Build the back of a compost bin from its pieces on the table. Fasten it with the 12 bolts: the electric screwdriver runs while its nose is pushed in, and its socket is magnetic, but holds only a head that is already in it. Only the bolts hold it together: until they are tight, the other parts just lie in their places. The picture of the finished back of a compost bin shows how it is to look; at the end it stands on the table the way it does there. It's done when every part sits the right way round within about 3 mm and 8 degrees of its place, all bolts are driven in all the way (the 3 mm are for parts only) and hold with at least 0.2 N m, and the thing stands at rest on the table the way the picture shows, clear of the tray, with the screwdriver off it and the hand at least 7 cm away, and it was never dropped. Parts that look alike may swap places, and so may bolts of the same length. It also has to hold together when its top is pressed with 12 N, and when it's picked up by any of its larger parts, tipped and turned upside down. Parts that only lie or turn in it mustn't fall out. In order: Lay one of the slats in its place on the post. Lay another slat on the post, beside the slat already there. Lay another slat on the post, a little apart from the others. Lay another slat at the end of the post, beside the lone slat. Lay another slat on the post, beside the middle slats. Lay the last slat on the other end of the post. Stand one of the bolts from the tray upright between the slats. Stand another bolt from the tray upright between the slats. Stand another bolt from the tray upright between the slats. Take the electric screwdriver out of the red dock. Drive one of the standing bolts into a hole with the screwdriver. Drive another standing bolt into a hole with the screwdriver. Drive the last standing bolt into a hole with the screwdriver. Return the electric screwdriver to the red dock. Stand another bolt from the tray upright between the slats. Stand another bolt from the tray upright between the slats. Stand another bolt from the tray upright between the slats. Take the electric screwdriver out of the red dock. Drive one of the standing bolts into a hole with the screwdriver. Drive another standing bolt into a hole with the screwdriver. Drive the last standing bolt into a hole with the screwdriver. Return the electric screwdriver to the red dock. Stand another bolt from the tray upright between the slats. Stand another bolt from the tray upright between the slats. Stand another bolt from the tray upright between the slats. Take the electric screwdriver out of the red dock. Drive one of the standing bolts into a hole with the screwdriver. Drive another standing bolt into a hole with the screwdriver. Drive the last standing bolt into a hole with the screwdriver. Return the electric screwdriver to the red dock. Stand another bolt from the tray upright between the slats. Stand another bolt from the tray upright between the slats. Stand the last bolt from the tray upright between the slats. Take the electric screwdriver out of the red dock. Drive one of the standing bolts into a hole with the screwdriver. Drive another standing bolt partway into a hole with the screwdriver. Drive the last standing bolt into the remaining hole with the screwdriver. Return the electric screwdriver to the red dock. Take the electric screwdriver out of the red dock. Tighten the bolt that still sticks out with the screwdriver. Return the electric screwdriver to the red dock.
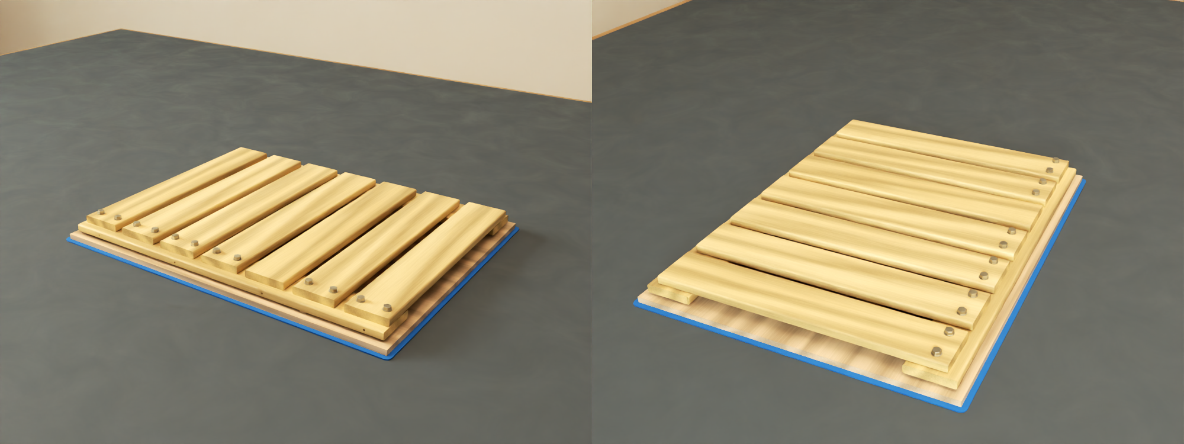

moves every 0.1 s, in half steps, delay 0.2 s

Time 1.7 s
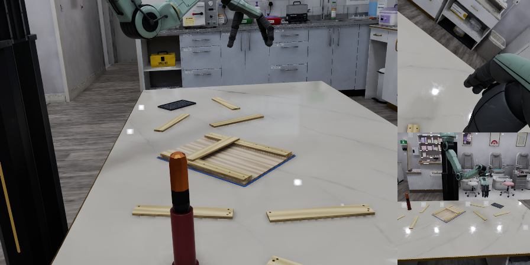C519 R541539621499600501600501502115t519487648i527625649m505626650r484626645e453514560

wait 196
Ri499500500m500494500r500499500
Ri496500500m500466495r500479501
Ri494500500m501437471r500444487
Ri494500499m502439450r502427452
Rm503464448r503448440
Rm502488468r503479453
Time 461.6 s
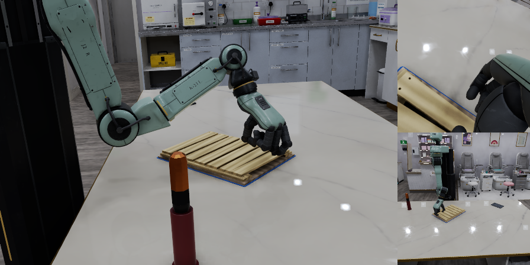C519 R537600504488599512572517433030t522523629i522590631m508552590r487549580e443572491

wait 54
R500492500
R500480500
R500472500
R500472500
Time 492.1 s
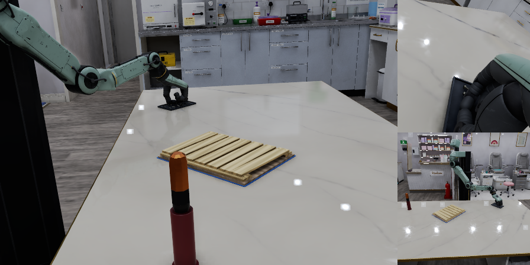C519 R465612691494599515587498549000t522548628i525564630m508553586r487549576e393561595

R500496500m500500496r500500497
R500492500m500500496r500501497
R500488500
R500486500
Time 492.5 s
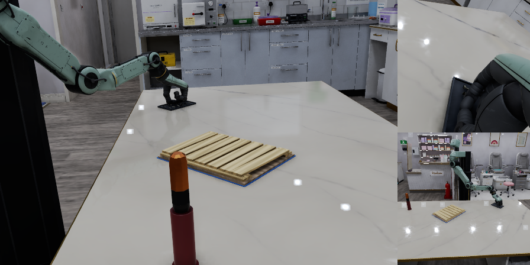C519 R465611691494599515587498549000t522548628i525564631m508553582r487549573e393561595

R500488500r500501499
R500492500
hold
hold
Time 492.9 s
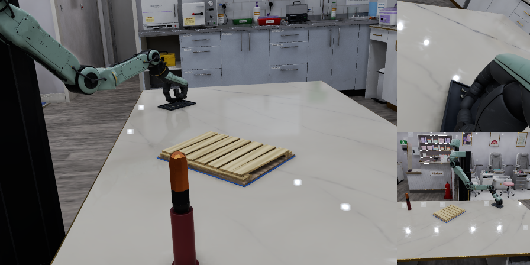C519 R465609691494599515587498549000t522548628i525564631m508553580r487550571e393561595

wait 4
R500498500
R500488500
R500476497500502500500
R506472478499506498500
R512476453497508500500
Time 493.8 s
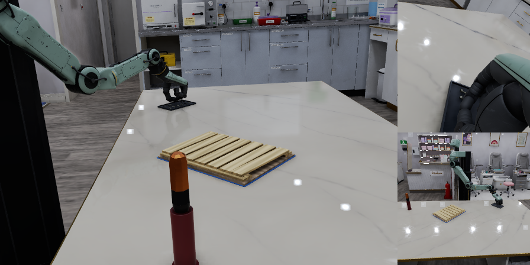C519 R465607691494599515587498549000t522548628i525564631m508553580r487550571e393561595

R522480430497514500500
R529484413496518498500
R529486405494518499500
R530488404494520499500
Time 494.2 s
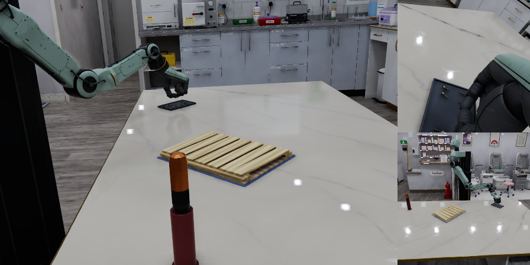C519 R469602679497599514591497541000t522548628i525564631m508553580r487550571e392567588

R529492405494520499500
R529494405494520499500
R529494403494520499500
R527496404496520501500
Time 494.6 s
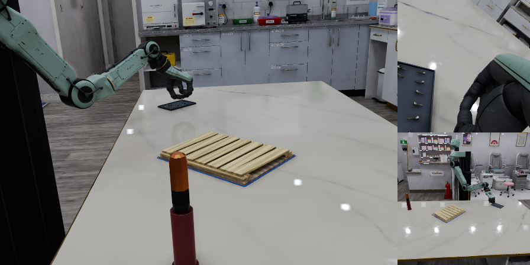C519 R475599658500599511596497527000t522548628i525564631m508553580r487550571e391572579

R528498401496520501500
R529498400494520499500
R528500401493520500500
R529498403493520500500
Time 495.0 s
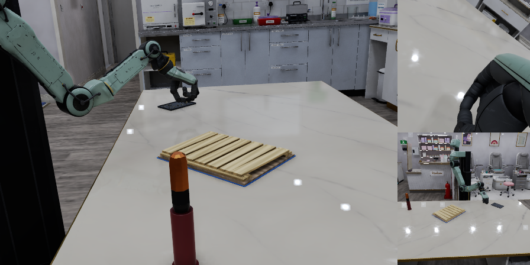C519 R481598636501600509599498512000t522548628i525564631m508553580r487550571e390576571

R529498403494520499500
R529498403496520501500
R529500405496520501500
R528502408493520500500i500498499
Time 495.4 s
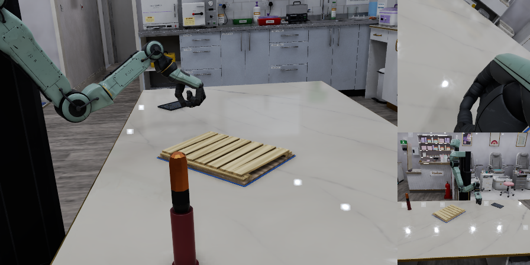C519 R488598615502600505600498497000t522548629i525563630m508553580r487550571e391578564

R528502408493520500500
R531500409494520499500
R531498409496520501500
R531498406496520501500
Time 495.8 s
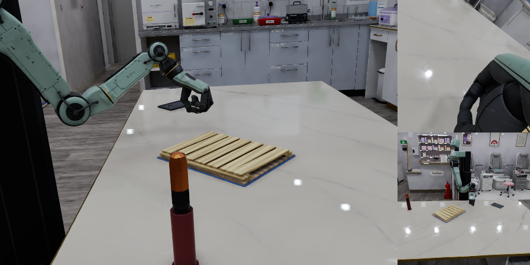C519 R494598594502600501598498482000t522549629i525563630m508553580r487550571e393579558

R530500404496520501500
R529502405496520501500
R527498404494520502500
R526496405494518502500
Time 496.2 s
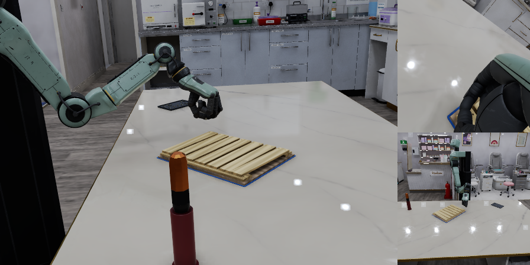C519 R501598572501600498594498467000t522549629i525563630m508553580r487550571e397578553

R529498405494518499500
R531502401494520499500
R529502403496520501500
R529502405496520501500t501503498
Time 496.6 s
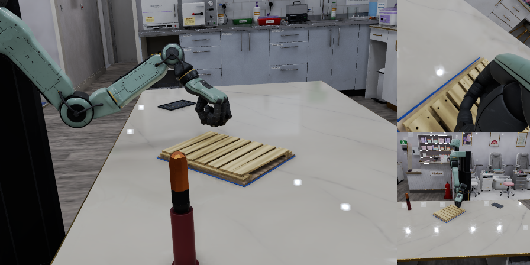C519 R507598551500600495589498454000t522549628i525563630m508553580r487550571e402576547

R529504405496520501500
R530506404494520502500
R531506406494520502500
R531506406497520502500i500499500
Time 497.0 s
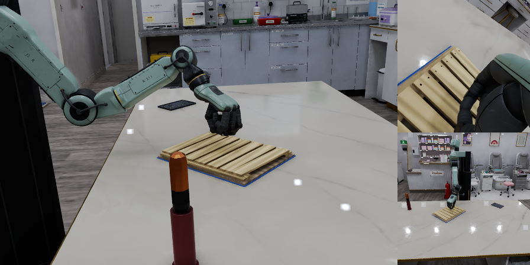C519 R514599529497600492580498441000t522549628i525563630m508553580r487550571e409571541

R529506410497518502500
R529504415496518501500
R522502433497514500500
R515502453497508500500
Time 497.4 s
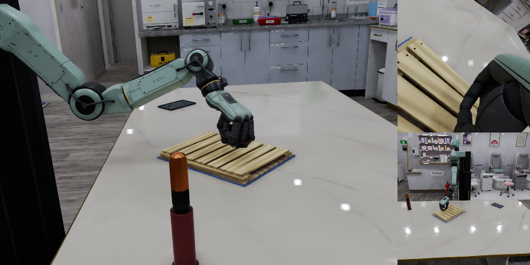C519 R521601508493599491571499429000t522549628i525564631m508553580r487550571e418564534

R506502475497504500500
R502500493
Ri500498499
R500500500499500498500
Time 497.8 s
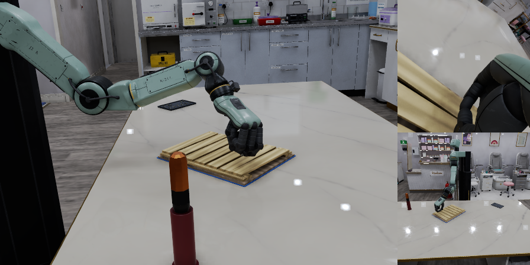C519 R523601499492599490566498425000t522549628i525564631m508553580r487550571e420562531

hold
hold
hold
hold
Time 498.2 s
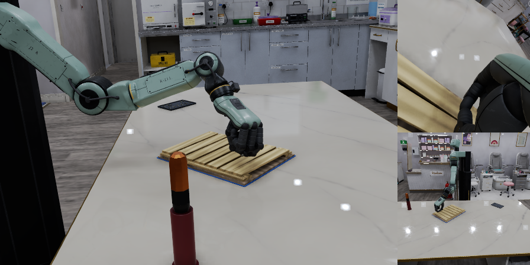C519 R523601499492599490566497425000t522549628i525564631m508553580r487550571e420562531

hold
hold
hold
hold
Rt500502499
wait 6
R502500503
R509506508
R515514516
R520518520i500497498
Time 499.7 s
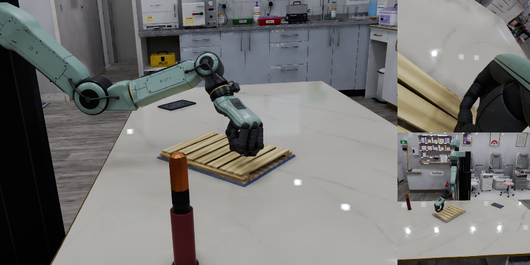C519 R524602500492599490566497425000t522549628i525564631m508553580r487550571e421562532

R520516520
R511514512
R504508505
R501504502
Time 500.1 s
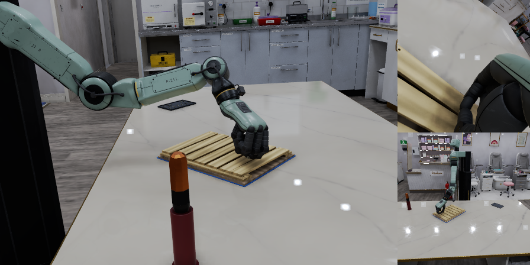C519 R528606503492599489566497425000t522549628i525564631m508553580r487550571e423559533

hold
hold
hold
R499500498
hold
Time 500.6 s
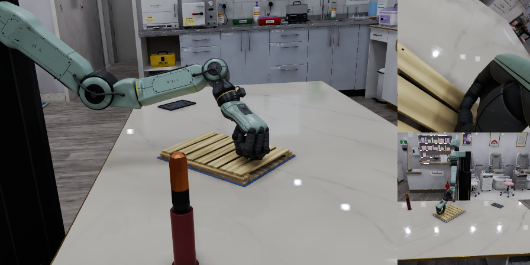C519 R528606503492599490566497425000t522549628i525564631m508553580r487550571e423559534

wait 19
Rt500501500i500499499
Rt500501500i500499500
Rt500499500i500501500
hold
Rt500498500i500502500
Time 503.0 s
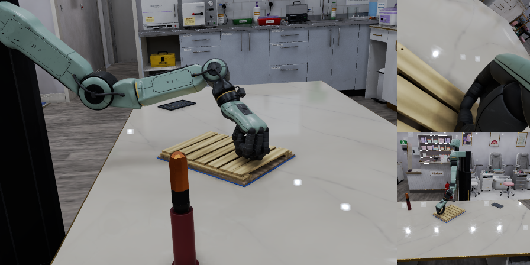C519 R528606503492599490566497425000t522549628i525564631m508553580r487550571e423559533

Rt500497500i499503500m500500501r500500501
Ri499504500m500500503r500499504
Rr500499506
Rt500499500m500500507r500499506
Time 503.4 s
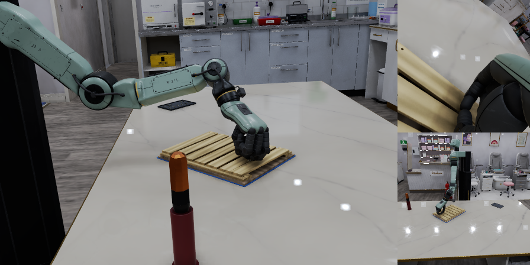C519 R528606503492599490566497425000t522546628i525567631m508553581r487550572e423559533

Rr500499504
Rm500500505r500499503
hold
R497496500
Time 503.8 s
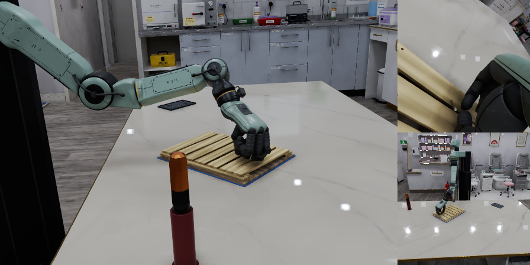C519 R528606503492599490566497425000t522545628i524569631m508553588r487548579e423559533

R497488500
R492484493
R483482485
R477484480
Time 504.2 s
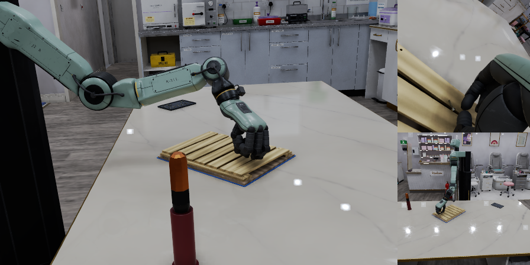C519 R527604503493599490566497425000t522545628i524569631m508553589r487548580e423560533

R479488479
R486492485
R494496495
hold
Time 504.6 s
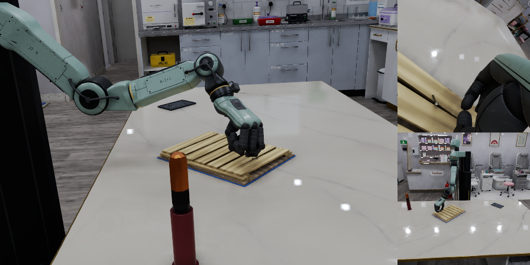C519 R523601499493599490566497425000t522545628i524569631m508553589r487548580e420563531

hold
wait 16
R501502502502500499500
R508506507508500494500
R511508512512500489500
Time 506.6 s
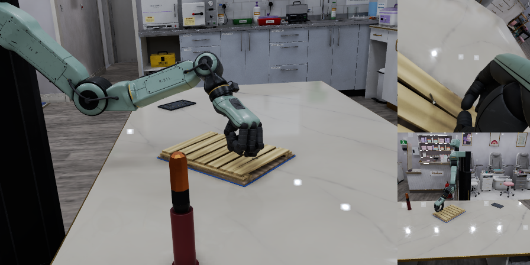C519 R523601499493599490566497425000t522545628i524569631m508553589r487548580e419563531

R514508512510500487500
R515508513510500487500
R517508515513500488500
R517510515513500488500
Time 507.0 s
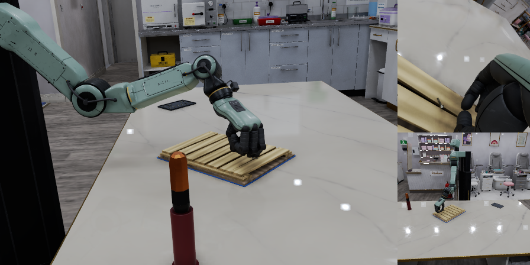C519 R526603502500600497566498425000t522545628i524569631m508553589r487548580e418564531

R517510515512500486500
R514510515510500487500
R510510510507500492500
R506508505
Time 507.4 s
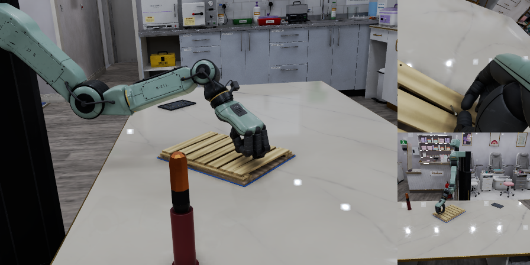C519 R530605505510599506566498425000t522545628i524569631m508553589r487548580e416565530

hold
R500500500
hold
R498500501
